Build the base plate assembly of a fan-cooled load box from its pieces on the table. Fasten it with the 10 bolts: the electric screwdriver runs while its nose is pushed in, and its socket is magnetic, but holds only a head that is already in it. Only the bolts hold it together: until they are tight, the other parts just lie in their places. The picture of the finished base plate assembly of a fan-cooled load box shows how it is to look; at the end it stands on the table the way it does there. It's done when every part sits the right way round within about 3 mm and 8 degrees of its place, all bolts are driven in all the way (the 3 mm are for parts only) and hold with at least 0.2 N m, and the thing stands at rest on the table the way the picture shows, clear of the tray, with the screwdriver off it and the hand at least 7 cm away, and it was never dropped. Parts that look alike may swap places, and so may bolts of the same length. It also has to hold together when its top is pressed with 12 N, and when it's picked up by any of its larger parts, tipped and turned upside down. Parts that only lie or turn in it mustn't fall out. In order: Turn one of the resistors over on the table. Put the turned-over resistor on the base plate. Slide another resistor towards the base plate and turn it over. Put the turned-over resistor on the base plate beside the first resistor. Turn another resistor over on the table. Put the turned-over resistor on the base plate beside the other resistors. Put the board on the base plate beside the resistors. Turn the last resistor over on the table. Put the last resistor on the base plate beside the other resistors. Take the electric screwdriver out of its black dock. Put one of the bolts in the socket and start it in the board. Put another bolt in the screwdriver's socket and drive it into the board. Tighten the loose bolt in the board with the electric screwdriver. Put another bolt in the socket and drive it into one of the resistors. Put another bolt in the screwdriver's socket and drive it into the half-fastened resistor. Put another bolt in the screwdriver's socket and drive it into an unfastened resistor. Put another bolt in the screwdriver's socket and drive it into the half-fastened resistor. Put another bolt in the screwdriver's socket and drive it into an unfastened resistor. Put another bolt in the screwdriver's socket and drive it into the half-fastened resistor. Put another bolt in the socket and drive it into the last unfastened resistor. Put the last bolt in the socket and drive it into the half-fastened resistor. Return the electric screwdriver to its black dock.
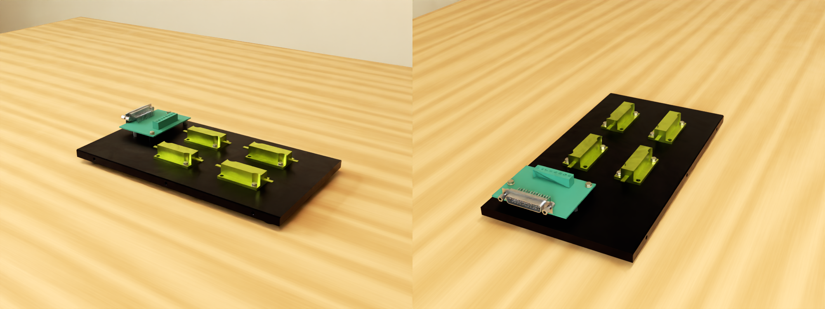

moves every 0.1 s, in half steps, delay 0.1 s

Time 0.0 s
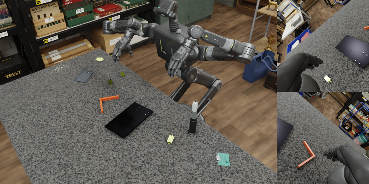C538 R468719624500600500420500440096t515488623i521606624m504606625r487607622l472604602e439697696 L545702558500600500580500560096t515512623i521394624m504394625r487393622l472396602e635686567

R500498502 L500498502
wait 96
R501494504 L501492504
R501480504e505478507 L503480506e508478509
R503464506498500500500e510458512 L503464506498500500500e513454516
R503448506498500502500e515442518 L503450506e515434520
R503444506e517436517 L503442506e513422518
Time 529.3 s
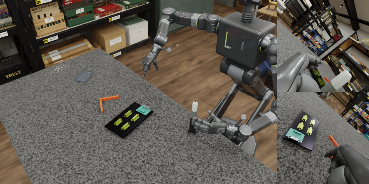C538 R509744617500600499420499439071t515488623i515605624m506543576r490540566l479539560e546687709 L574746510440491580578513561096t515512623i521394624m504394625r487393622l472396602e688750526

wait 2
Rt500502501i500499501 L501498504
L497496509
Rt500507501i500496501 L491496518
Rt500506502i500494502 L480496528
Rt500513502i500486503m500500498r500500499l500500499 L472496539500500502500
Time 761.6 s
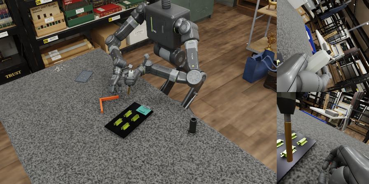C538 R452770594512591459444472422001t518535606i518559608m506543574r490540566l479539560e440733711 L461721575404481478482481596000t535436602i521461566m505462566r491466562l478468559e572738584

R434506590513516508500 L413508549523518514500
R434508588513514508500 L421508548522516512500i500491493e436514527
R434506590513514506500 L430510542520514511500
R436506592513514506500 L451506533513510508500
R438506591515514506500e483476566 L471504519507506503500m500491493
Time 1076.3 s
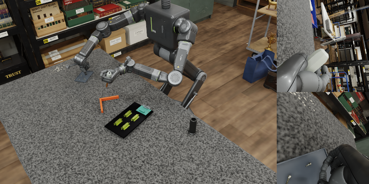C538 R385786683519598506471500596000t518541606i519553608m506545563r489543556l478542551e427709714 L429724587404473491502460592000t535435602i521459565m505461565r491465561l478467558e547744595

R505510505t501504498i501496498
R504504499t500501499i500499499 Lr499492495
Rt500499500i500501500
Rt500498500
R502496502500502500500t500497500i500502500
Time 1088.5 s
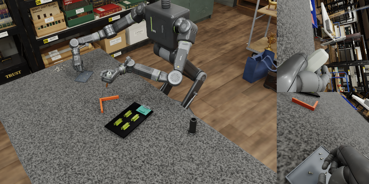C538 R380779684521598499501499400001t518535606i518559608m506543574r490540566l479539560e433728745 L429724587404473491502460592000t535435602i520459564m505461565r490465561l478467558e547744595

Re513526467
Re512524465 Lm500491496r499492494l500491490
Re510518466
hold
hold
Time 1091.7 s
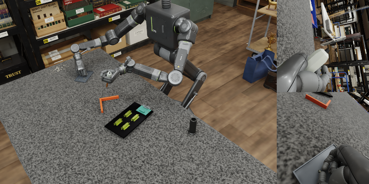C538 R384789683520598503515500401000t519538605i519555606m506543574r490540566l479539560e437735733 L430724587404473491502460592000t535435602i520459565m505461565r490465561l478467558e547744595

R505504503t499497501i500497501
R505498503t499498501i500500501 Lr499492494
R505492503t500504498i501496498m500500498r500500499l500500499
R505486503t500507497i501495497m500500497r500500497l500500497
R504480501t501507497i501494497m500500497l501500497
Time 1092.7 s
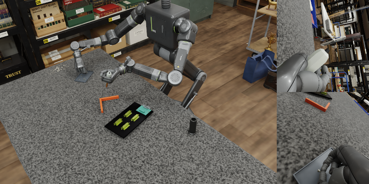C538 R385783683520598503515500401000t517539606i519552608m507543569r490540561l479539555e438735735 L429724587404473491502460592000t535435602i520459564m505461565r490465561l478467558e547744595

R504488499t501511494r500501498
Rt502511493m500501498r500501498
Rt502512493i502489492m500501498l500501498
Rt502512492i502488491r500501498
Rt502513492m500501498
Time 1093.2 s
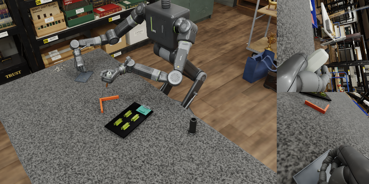C538 R385781683521598503515500401000t518540606i520552608m507544565r490541558l479541553e438735736 L429724587404473491502460592000t535435602i521459565m505461565r491465561l478467558e547744595

Rr500501498l500501499
Rr500501499
Lr499492495
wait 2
R502488500
R502478500 Ll499494491
R507474493503508495500
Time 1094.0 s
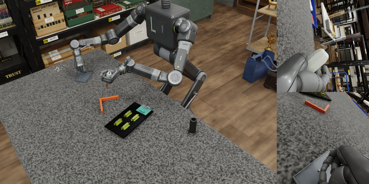C538 R385780683521598503515500401000t517540606i519552608m507545563r490543556l478542551e437735736 L429724587404473491502460592000t535435602i521459565m505461565r491465561l478467558e547744595

R511480482509516490500
R516488473512524486500 Ll500493492
R517490469513528484500 Li500494493
R517494471515530481500
R517494471515530481500 Ll501493491
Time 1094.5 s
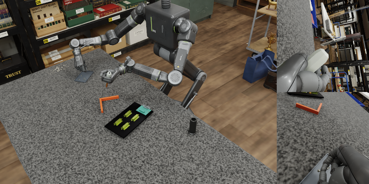C538 R388776678530595507500507400000t517540606i519552608m507545563r490543556l478542551e438735734 L429724587404473491502460592000t535435602i521459565m506461565r491465561l478467558e547744595

R517496469513530482500
R517494467511530480500
R517496467511530480500
R519498466509530478500 Ll500494491
R519500468509530478500
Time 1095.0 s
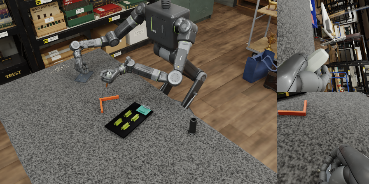C538 R392775670548587507477520405000t517540606i519552608m507545563r490543556l478542551e438736728 L429724587404473491502460592000t535435602i520459565m506461565r491465561l478467558e547744595

R517498471507530479500
R517496471505530479500
R517496471504530477500 Lr498492494
R517496471504530477500 L497498505502502502500
R518494473502532477500 L488500512507504503500
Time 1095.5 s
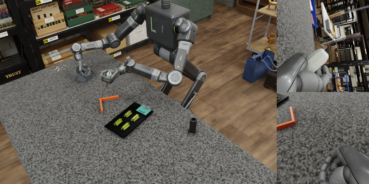C538 R397775662565576497458532415000t517540606i519552608m507545563r490543556l478542551e440738724 L429724587404473491502460592000t535435602i520460564m505461565r490465561l478467558e547744595

R520496474500532478500 L466504528511508506500
R520496474498530476500 L443508546516512511500r499492494e453504532
R518496475496530476500 L429512559521514515500
R520498474496530476500 L424514566525516516500
R521498478496528478500 L424518569525518516500e440502555
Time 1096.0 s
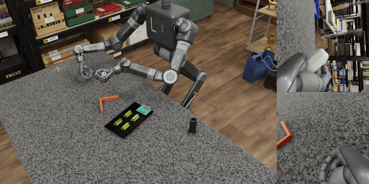C538 R401774655576561478444543429000t517540606i519552608m507545563r490543556l478542551e444742722 L419726595406466495513452587000t535435602i520460564m505461565r490465561l478467558e539745602

R519498481497526480500 L428522569523516514500
R513496484497520484500 L447526558516512510500
R508496488498514490500 L471528545
R505496493 L491524528i500493494
L497514519r500492494
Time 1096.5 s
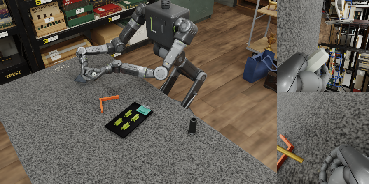C538 R404774649578548460438550440000t517540606i519552608m507545563r490543556l478542551e450747722 L403732610410456499528441576000t535435602i520460564m505461565r490465561l478467558e527746615

R504496497500500500500 L500504510
L501500504502500498500
Ll500494490
hold
hold
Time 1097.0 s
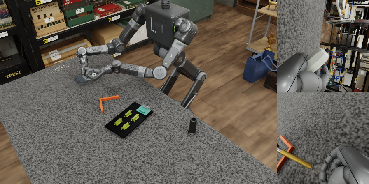C538 R405774649578548460438551440000t517540606i519552608m507545563r490543556l478542551e450747721 L402734613410457499527441576000t534435602i520459565m506461565r491465561l478467558e526747617

hold
Lm500491496r498492495
Ll501493491
hold
Rt502512493
Li501494493
hold
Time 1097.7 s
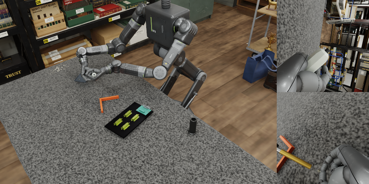C538 R405774649578548460438551440000t517540606i519552608m507545563r490543556l478542551e450747722 L402734613410457499527441576000t535435602i521460564m506461565r490465561l478467558e526746617

Lm499492495
hold
hold
Lr499492495
Ll500493492
hold
hold
Li500493494
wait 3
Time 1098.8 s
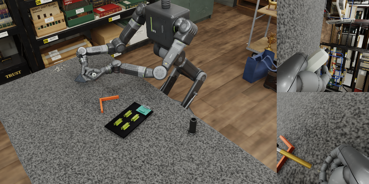C538 R405774649578548460438551440000t517540606i519552608m507545563r490543556l478542551e450747722 L402734613410457499527441576000t534435602i520459565m505461565r490465561l478467558e526747617

hold
Lm500492495
Ri503487490
hold
Lr500492494
hold
Ll500494491
hold
Li501494493
Lr499492494
hold
Lr498492494
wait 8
R502496500498502502500 Ll501493491
R504494499497506507500
R506494499496512515500 Li500493494
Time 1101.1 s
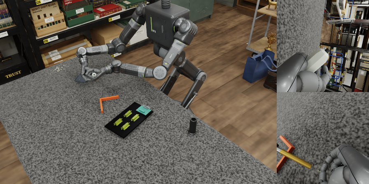C538 R405773649578548459438550440000t517540606i519552608m507545563r490543556l478542551e450747722 L402734613410457499527441576000t535435602i521460564m505461565r490465561l478467558e526746617

R506494499493516521500
R506492497492520526500
R507492495491524530500
R509492494491526530500
R509492494491526530500e554532531
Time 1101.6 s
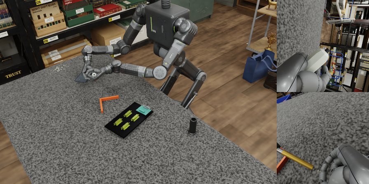C538 R405773648560559446421534448000t517540606i519552608m507545563r490543556l478542551e460755727 L402734613410457499527441576000t535435602i520459565m505461565r490465561l478467558e526746617

R508492497491524530500 Lr499492495l500494491
R508494497492522528500
R506494497493516521500e537516514
R503494495494512513500e519508517
R502496498497506507500 Lm500492494
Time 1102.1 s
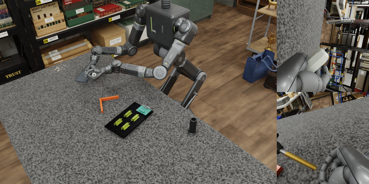C538 R405772646533566432407510464000t517540606i519552608m507545563r490543556l478542551e472762732 L402734613410457499527441576000t535435602i520459565m505461565r490465561l478467558e526746617

hold
hold
hold
hold
Lm500492495
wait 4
Li501494493
Lr499492494
hold
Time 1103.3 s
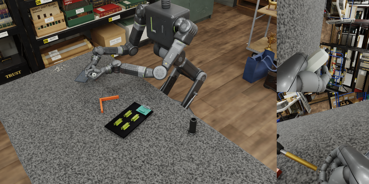C538 R405772646530566431406507466000t517540606i519552608m507545563r490543556l478542551e473762734 L402734613410457499527441576000t535435602i521459564m506461565r490465561l478467558e526746617

Lm499492495
hold
hold
hold
Li500493494
hold
hold
hold
hold
Lm500491496
hold
hold
hold
hold
hold
Lr499492495
Lm500492495
Ll501493491
hold
Lm499492495
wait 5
Li500494493l500493491
hold
hold
hold
Lm500492495
Lr499492494
hold
R502496500500500502500
R504494497500498502500
R503492495
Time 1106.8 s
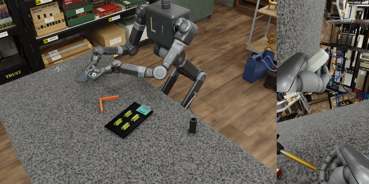C538 R405772646530566431406507466000t517540606i519552608m507545563r490543556l478542551e473762734 L402734613410457499527441576000t534435602i520460564m505461565r491465561l478467558e526746617

R503490493
R505492493
R507492493
R509490490t502512494 Li501493494l500494492
R508488488
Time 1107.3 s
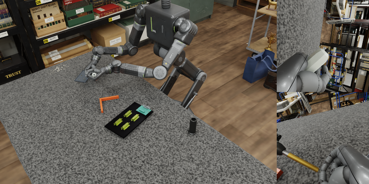C538 R405771645530566431406506465000t517540606i519552608m507545563r490543556l478542551e473762733 L402734613410457499527441576000t534435602i520460564m505461565r491465561l478467558e526746617

R506488487e493498497
R506490487i503487489
R506490489e492496503
R508488488
hold
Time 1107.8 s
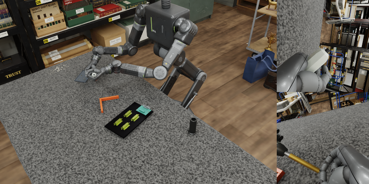C538 R406770643530566431406507466000t517540606i519552608m507545563r490543556l478542551e472761733 L402734612409458500527441576000t535435602i521459565m505461565r491465561l478467558e526746616

hold
hold
R503492495
R504494497 Lr498492495
R502496502 Li500494493
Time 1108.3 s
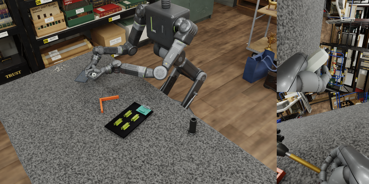C538 R406769643530566431406507466000t517540606i519552608m507545563r490543556l478542551e471761733 L402734612409458500527441576000t535435602i521459565m505461565r491465561l478467558e526746616

R500498502
R498498502
Ll500493491
R500496500
R502496500
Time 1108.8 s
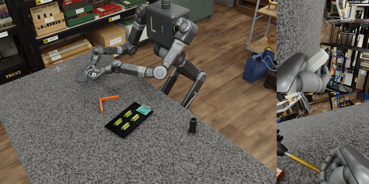C538 R405770644530566431406506465000t518540606i519552608m507545563r490543556l478542551e471761734 L402734613410457499527441576000t535435602i520459564m505461565r490465561l478467558e526746617

Lr499492494
hold
hold
hold
hold
hold
Lr499492494
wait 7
Ll501493491
hold
Lr500492495
hold
Ll500494491
Rt501506497i501492495
Rt500501500i500499500 Lr499492494
R504496497t500499500i499501500
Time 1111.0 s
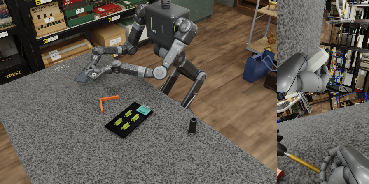C538 R405770644530566431406506466000t518540606i522552608m507545563r490543556l478542551e471761734 L402734613410457499527441576000t535435602i520459564m505461565r491465561l478467558e526746617

Rt500498500i497502500 Lr498492494
Rt500497500i499503500
Rt500497500i499504500
Rt500495501i499505500
Rt500497500i499505500m500500501r500500501l500500501
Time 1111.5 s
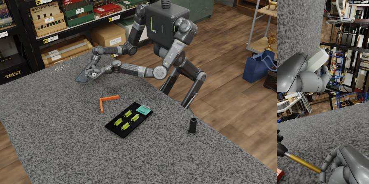C538 R405770644530566431406506465000t517536606i519555608m507545563r490543556l478542551e471761734 L402734613410457499527441576000t535435602i520459564m505461565r490465561l478467558e526746617

Rm500499502r500499501l500499501
Rt500501499m500499505r500499504l500500503
Rt500501500m500498507l500499503
Rm500499507r500499503l501497504 Li501493494
Rm500500502r500498504l501498505 L504494497
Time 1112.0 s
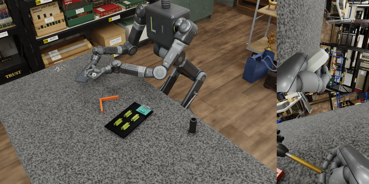C538 R405770644530566431406506465001t517535606i518560608m507543569r490542560l478541554e471761734 L402734613410457499527441576000t535435602i520459564m505461565r490465561l478467558e526746617

Rm500500502r500498504 L507488491
Rm500500502 L516480475498498498500i500493494
Rr500500502l500500502 L533474456493494495500e524496460
R505498495500500502500m500500502 L551472441486490490500r499492495
R510496486503496504500r500501501 L565474430479486485500
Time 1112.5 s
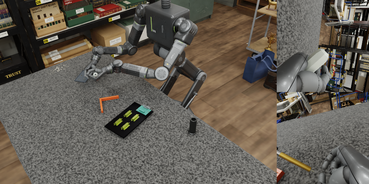C538 R405770644530566431406506465001t517535607i518560608m507543573r490539565l479539559e471761734 L407731607409459498524442578000t535435602i520459565m505461565r490465561l478467558e528746614

R519494468503492506500r500501501 L573476425477484484500
R529492444504486510500e483492483 L578476422475482482500e557490440
R538494423502482514500m499501501e476488478 L580474422475480482500
R543494408503478518500 L579472418473480482500
R548492401503478518500e469482461 L577474418473480482500
